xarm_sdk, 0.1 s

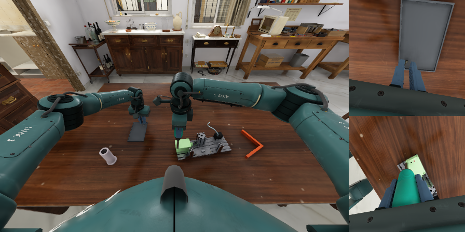R 407 -19 202, 0 1 -100, 100 -9 0, 36. L 599 197 43, 0 0 -100, 14 99 0, 12. Base. Head 0 45. Camera 110 0 585, 71 0 -71, 0 -100 0
right.set_servo_cartesian([406.9, -18.8, 201.8, -179.9, -0.8, 84.6])
right.set_gripper_position(278)
left.set_servo_cartesian([599.3, 197.5, 43.4, -179.9, -0.1, 172.0])
left.set_gripper_position(90)
base.move(0.0, 0.0, 0.0)
head.move(0.0, 45.1)

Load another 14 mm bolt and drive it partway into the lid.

right.set_servo_cartesian([406.9, -19.3, 196.0, -179.9, -1.0, 84.6])
right.set_gripper_position(3)
left.set_servo_cartesian([599.8, 197.7, 43.1, -179.9, -0.1, 172.0])
